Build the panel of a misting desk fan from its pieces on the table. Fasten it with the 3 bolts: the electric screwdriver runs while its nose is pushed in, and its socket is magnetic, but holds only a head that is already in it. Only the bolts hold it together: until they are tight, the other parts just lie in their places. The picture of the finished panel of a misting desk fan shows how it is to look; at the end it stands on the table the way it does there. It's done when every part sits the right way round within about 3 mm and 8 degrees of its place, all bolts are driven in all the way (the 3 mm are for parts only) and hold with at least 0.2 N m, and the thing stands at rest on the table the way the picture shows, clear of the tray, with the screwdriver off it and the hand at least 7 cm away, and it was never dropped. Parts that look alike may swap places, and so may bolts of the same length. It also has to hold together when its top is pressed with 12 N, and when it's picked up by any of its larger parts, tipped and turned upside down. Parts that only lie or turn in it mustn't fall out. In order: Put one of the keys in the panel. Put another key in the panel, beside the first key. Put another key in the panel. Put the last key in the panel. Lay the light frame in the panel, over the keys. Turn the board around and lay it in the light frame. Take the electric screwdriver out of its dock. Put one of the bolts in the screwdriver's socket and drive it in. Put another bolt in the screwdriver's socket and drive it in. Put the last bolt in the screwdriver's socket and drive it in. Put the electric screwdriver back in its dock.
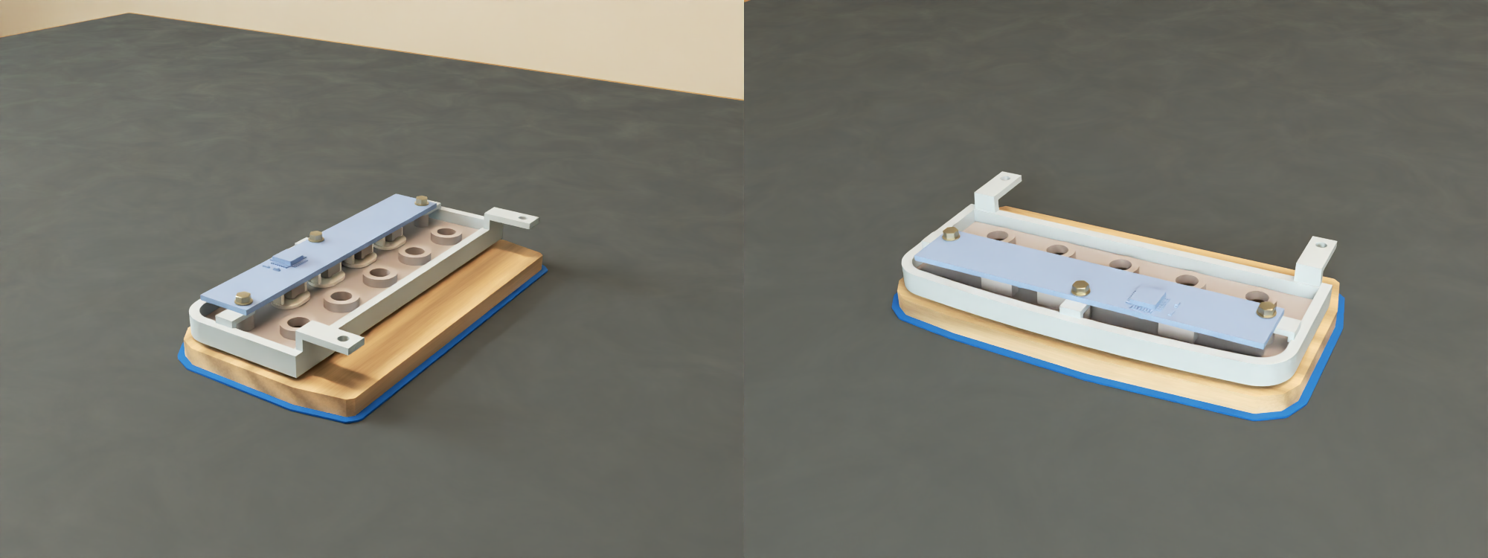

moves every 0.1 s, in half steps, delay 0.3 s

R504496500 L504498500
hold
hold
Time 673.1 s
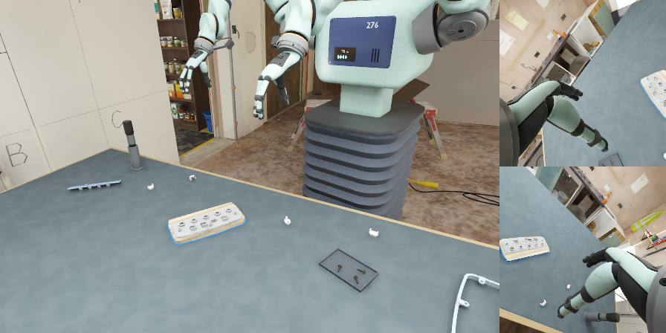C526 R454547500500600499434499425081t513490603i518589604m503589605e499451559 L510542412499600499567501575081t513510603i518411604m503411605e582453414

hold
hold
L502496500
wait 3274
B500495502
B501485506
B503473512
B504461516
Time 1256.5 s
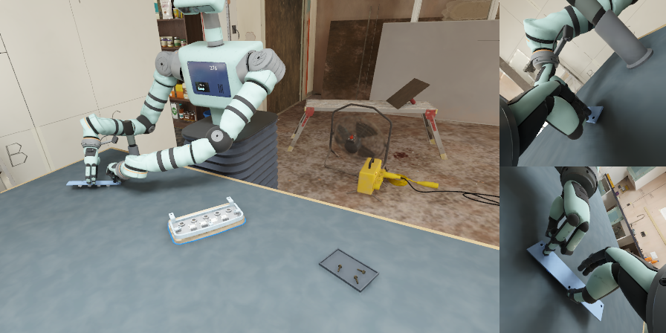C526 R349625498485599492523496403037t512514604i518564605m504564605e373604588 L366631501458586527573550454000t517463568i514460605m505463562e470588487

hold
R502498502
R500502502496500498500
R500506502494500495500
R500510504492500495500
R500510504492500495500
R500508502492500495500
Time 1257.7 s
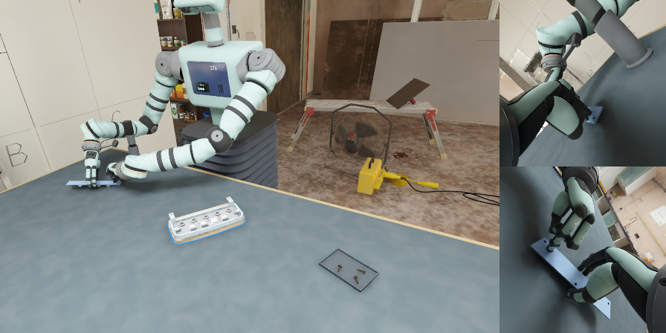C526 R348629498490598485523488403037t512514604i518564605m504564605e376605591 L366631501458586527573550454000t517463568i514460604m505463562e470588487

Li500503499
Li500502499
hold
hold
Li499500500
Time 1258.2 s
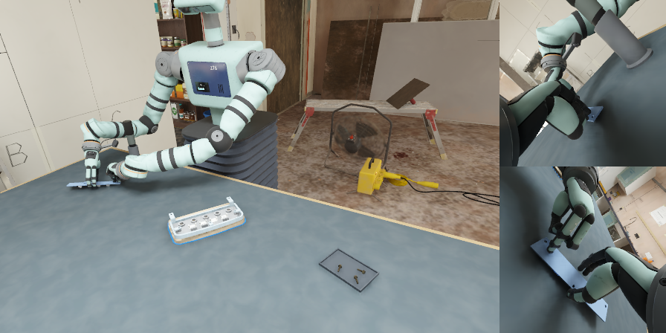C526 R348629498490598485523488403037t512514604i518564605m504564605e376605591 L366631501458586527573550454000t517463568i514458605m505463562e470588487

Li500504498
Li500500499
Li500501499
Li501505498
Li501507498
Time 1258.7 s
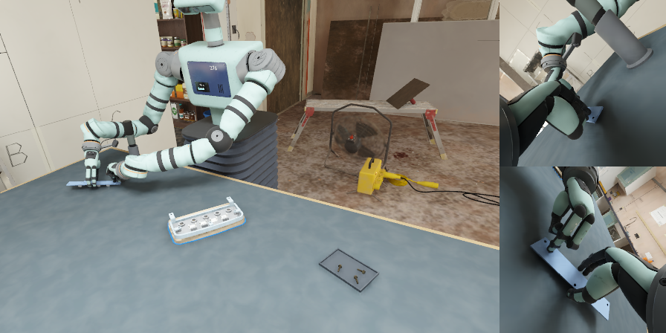C526 R348629498490598485523488403037t512514604i518564605m504564605e376605591 L366631501458586527573550454000t517463568i514459605m505463562e470588487

Li501508497
Li501508497
Li501506498
Li501506497
hold
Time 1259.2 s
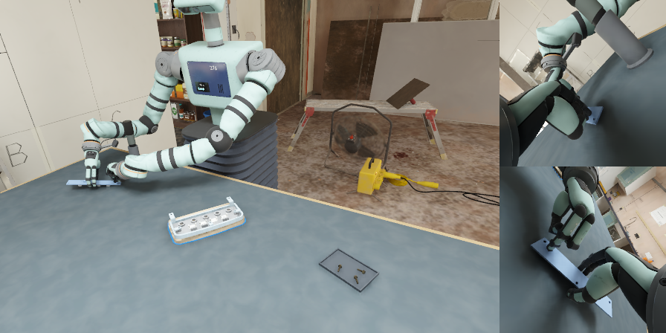C526 R348629498490598485523488403037t512514604i518564605m504564605e376605591 L366631501458586527573550454000t517463568i515462603m505463562e470588487

hold
Li500502499
hold
hold
hold
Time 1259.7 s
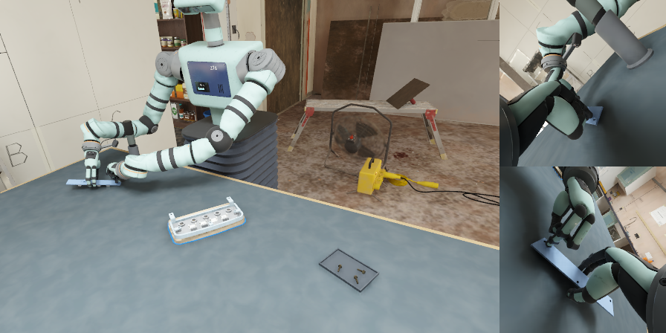C526 R348629498490598485523488403037t512514604i518564605m504564605e376605591 L366631501458586527573550454000t517463568i516468601m505463562e470588487

Li500499500
Rt500504500i500496500m500497500
Rt500505500i500494500m500495500
Rt500505500
Rt500501500i500499500m500501500
Rt500503499i500498499m500501500
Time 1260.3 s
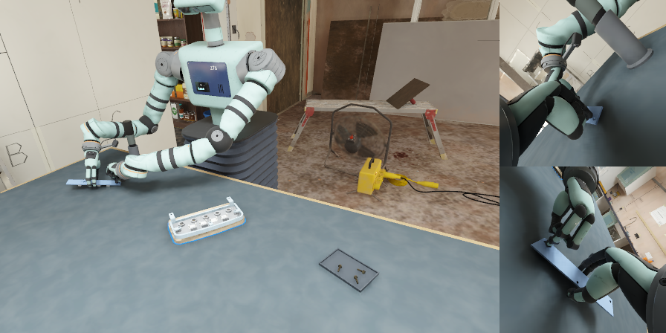C526 R348629498490598485523488403034t513516604i518562606m504563605e376605591 L366631501458586527573550454000t517463568i516468601m505463562e470588487

Rt500504499i500497499m500500499 Li500501500
Rt500506499i500495499m500497500
hold
hold
Ri499495499
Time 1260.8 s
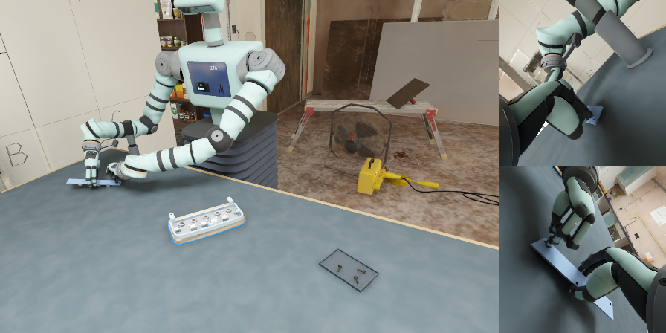C526 R348629498490598485523488403028t513520604i518559605m504561605e376605591 L366631501458586527573550454000t517463568i516468601m505463562e470588487

Rm500498499
hold
Rt501504499 Li500499500
hold
hold
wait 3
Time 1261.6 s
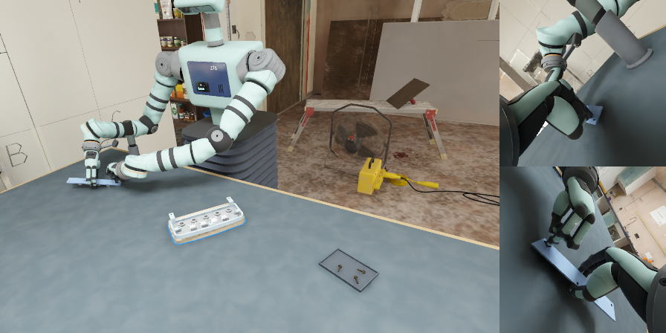C526 R348629498490598485523488403024t513521604i517558605m504558605e376605591 L366631501458586527573550454000t517463568i516467601m505463562e470588487

hold
Li500501500
Rt500504499
hold
hold
hold
Ri501496499
hold
Rt500504500 Li500499500
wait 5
Li500501500
hold
Rt500505499m500500501
hold
hold
Rm500499499
Rt500502500i500498500m500499500
Rt500499500i500499500m500501500
Ri500501500 Li500499500
Rt500498500i500502500m500502500
Rt500498500i500502500m500503500
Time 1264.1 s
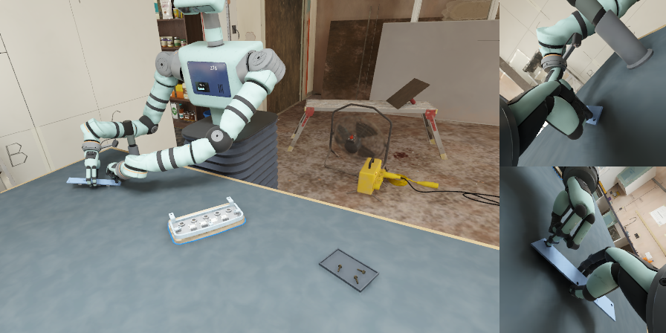C526 R348629498490598485523488403025t512521604i518558605m504558605e376605591 L366631501458586527573550454000t517463568i516468601m505463562e470588487

Rt500497500i500503500m500504500
Rt500496500i500503500m500504500
Rt500497500 Li500501500
hold
Ri500501500
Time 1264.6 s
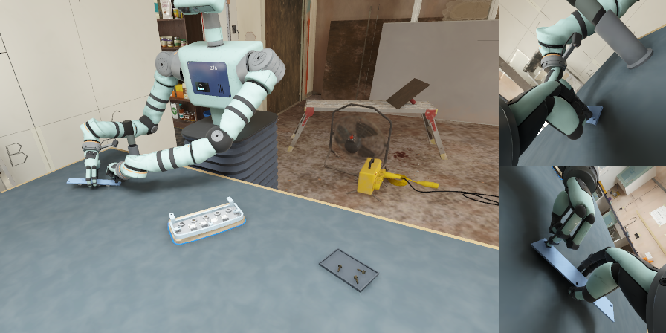C526 R348629498490598485523488403032t512518604i518561605m504562605e376605591 L366631501458586527573550454000t517463568i516467601m505463562e470588487

R504494500i499501500 Li500501499
R504490502t501499500
R504486502
R506484501500502502500i500501500
R506488501 Li500501500
hold
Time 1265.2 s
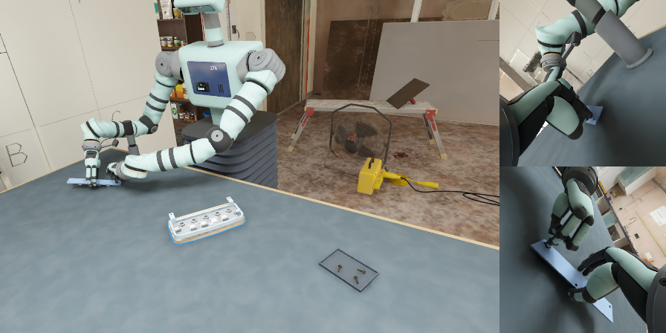C526 R349628498490598485523488403036t512515604i518563605m504564605e375605591 L366631501458586527573550454000t517463568i516468600m505463562e470588487

R502496500
Li500501499
hold
hold
Li500501500
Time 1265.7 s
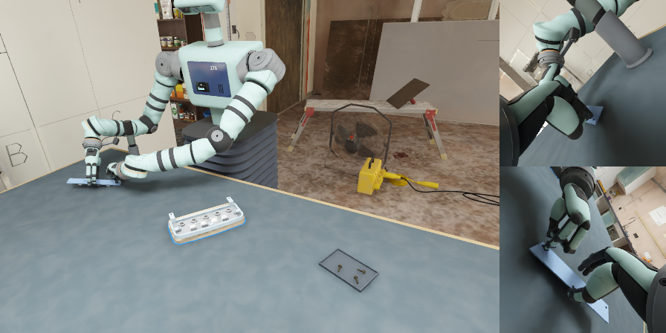C526 R349626498489598485522488403037t513515604i518564605m504564605e375605591 L366631501458586527573550454000t517463568i516468600m505463562e470588487

hold
hold
hold
hold
hold
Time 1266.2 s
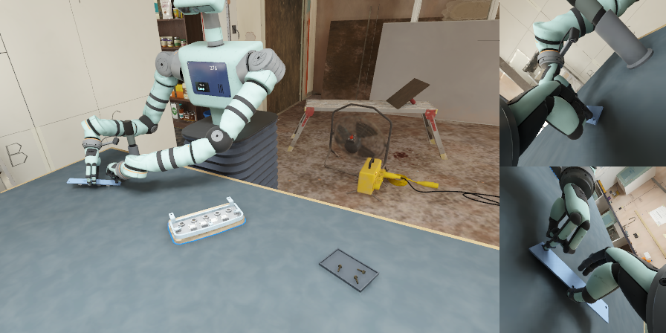C526 R349626498489598485522488403037t513515604i518564605m504564605e375605591 L366631501458586527573550454000t517463568i516468600m505463562e470588487

hold
Li499500500
Li500499500
hold
Li499499500
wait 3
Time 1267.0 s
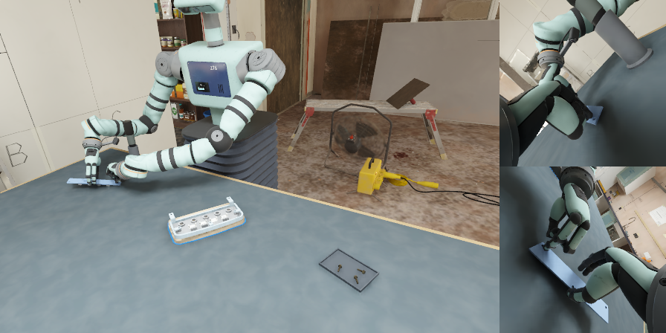C526 R349626498489598485522488403037t513515604i518564605m504564605e375605591 L366631501458586527573550454000t517463568i516468600m505463562e470588487

hold
hold
Li500501500
hold
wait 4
Li500499500
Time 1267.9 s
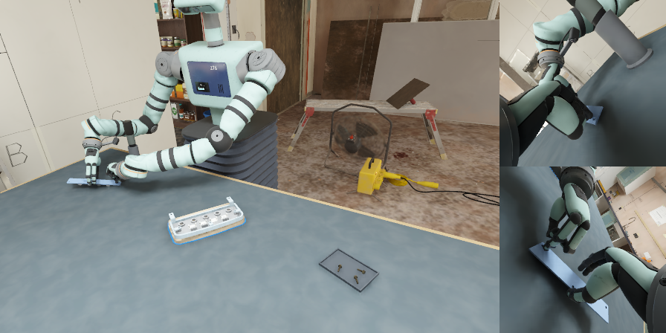C526 R349626498489598485522488403037t513515604i518564605m504564605e375605591 L366631501458586527573550454000t517463568i516468601m505463562e470588487

hold
Li499499500
hold
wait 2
R500498502504502502500
R500500502510504505500 Li500501500
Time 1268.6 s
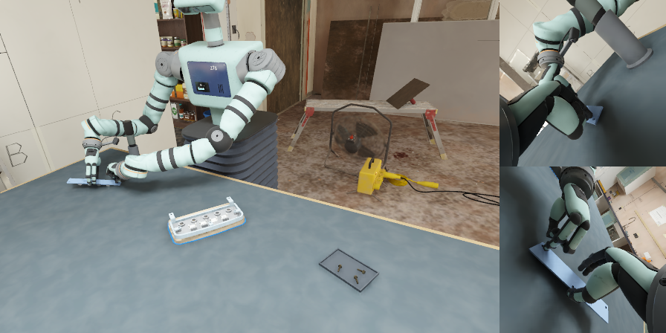C526 R349626498489598485522488403037t513515604i518564605m504564605e375605591 L366631501458586527573550454000t517463568i516468600m505463562e470588487

R500504498515506508500
R500504498515508508500
R502500500511506507500e502500482
R502498500508502505500
hold
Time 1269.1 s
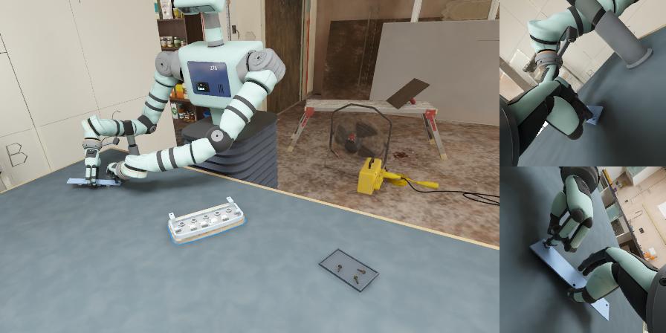C526 R348627498484599494519497402037t513515604i518564605m504564605e374605589 L366631501458586527573550454000t517463568i516468600m505463562e470588487

hold
hold
Li500499500
hold
hold
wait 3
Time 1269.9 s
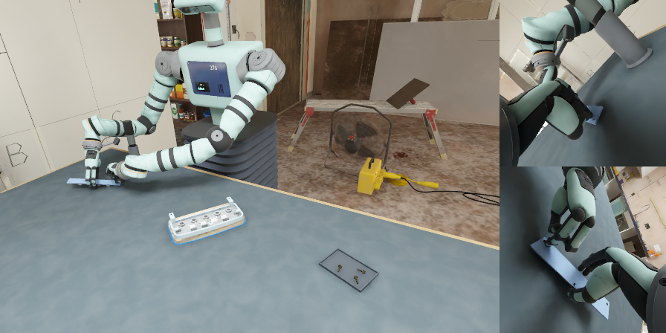C526 R348628498482598499517502402037t513515604i518564605m504564605e374604587 L366631501458586527573550454000t517463568i516468600m505463562e470588487

Li500501500
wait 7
Li499499500
hold
hold
hold
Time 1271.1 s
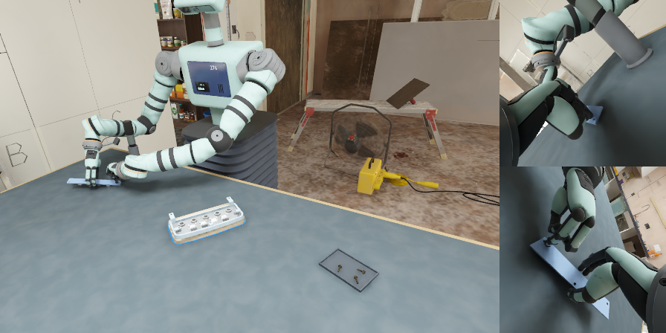C526 R348628499482598499517502402037t513515604i518564605m504564605e374604587 L366631501458586527573550454000t517463568i516468600m505463562e470588487

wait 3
Li500501500
hold
hold
R502498500500502500500
R504500500
hold
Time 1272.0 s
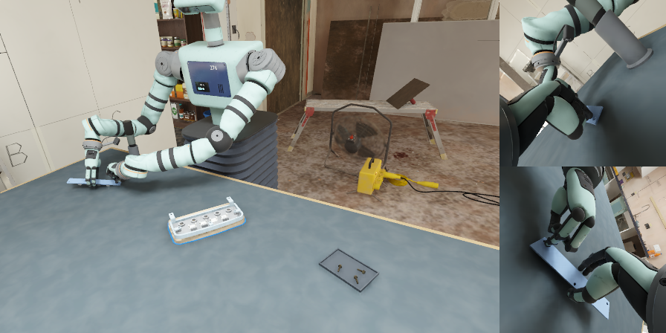C526 R348628498482598499517502402037t513515604i518564605m504564605e374604587 L366631501458586527573550454000t517463568i516468600m505463562e470588487

hold
Li500499500
hold
hold
hold
hold
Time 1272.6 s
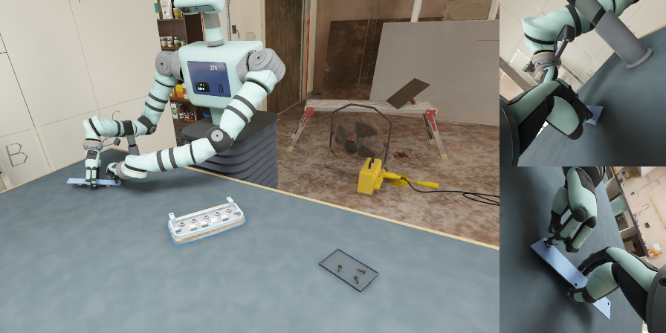C526 R349628498482598499516502401037t513515604i518564605m504564605e375605587 L366631501458586527573550454000t517463568i516468600m505463562e470588487

hold
Li500501500
hold
hold
hold
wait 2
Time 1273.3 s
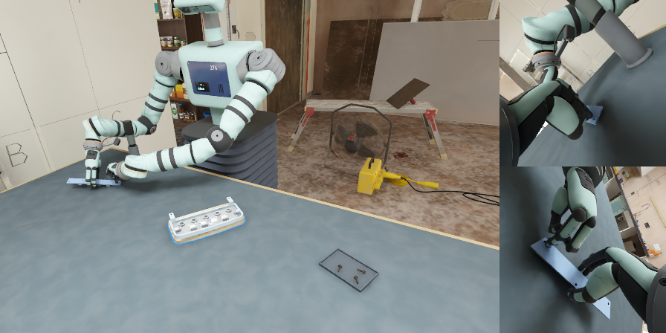C526 R349628498482598499516502401037t513515604i518564605m504564605e375605587 L366631501458586527573550454000t517463568i516468600m505463562e470588487

hold
hold
Li499499500
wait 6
Li500501500
hold
Rt500505500i500495500m500495500
hold
Ri500495500m500495500
Rt499500500i500499500m500499500
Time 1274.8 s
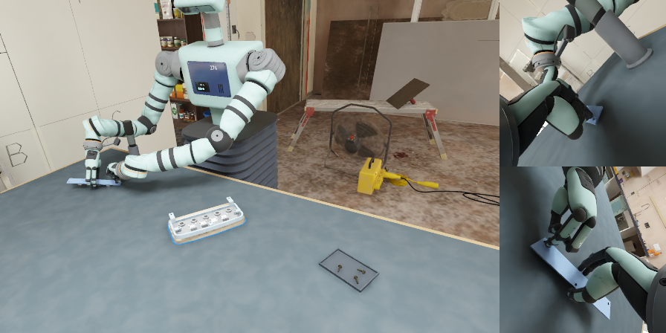C526 R349628498482598499516502401037t513515604i518564605m504564605e375605587 L366631501458586527573550454000t517463568i516468600m505463562e470588487

Rt500504499i500498499m500499499 Li500499500
Rt500506499i500497499m500499499
Rm500498499
Ri500497500
Rm500497500
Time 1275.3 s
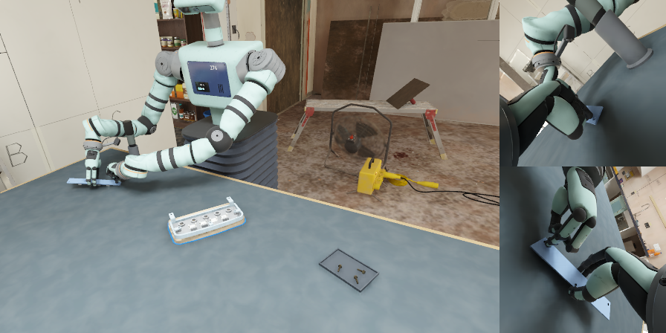C526 R349628498482598499516502401029t513518604i518560605m504560605e375605587 L366631501458586527573550454000t517463568i516468600m505463562e470588487

hold
Ri500496499 Li500501500
Rt501506499
hold
hold
hold
Rt500506499
hold
Li499500500
Li499499500
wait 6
Li500501500
hold
hold
hold
hold
hold
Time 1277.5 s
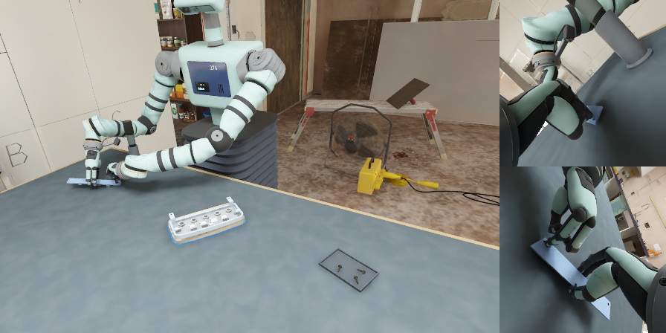C526 R349628498482598499516502401027t513519604i518559605m504559605e375605587 L366631501458586527573550454000t517463568i516469600m505463562e470588487

Li500499500
hold
Li499499500
hold
hold
Rt501506499
Li500501500
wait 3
L502496500
L504490500
L506478499i499499501
Rt500506499 L511464491502498498500i498493504
L522458478502498496500i498492504
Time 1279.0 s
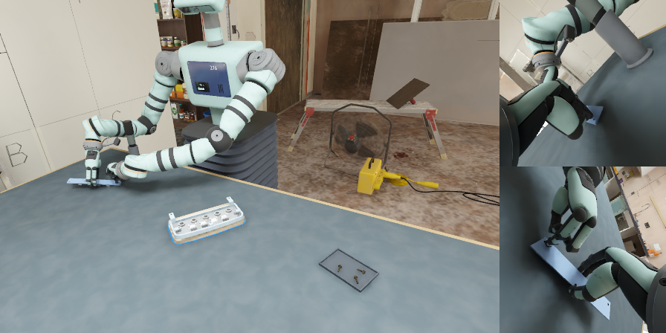C526 R349628498482598499516502401027t513519604i518559605m504559605e375605587 L366631501458587527573550454000t517463568i516469600m505463562e470588487

L540460462502498496500e538486450
R502496500 L554462448505496494500
L565466439507494493500
L570468433505494490500i500499500
L572468429505494490500
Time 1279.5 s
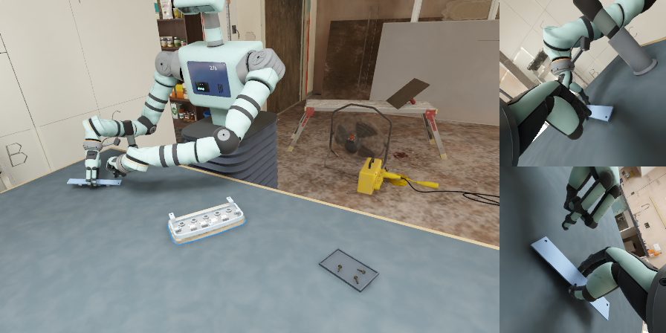C526 R349628498482598499516502401027t513519604i518559605m504559605e375605587 L372622494460587527576548456000t517463568i515461604m505463562e476586478

L572466431505496492500
L572464433503496492500
L571460435503494492500i500499501
L573460438503494492500e560464466
L575458440501496492500
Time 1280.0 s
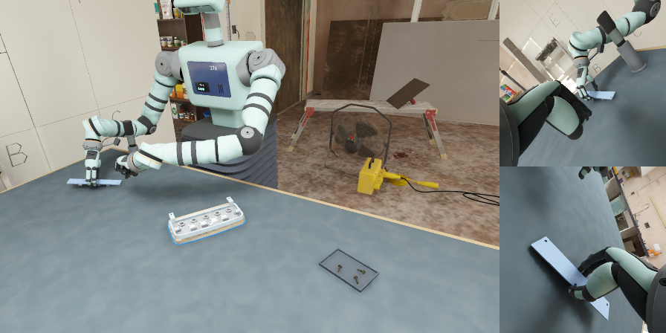C526 R349628498482598499516502401027t513519604i518559605m504559605e375605587 L391613475465589528582544463000t517463568i515462604m505463562e494581465

L573456440499496492500i499498501
L573456440499496490500
Rm500497499 L575456440499496490500
L575456442497496492500
L575456442497494492500
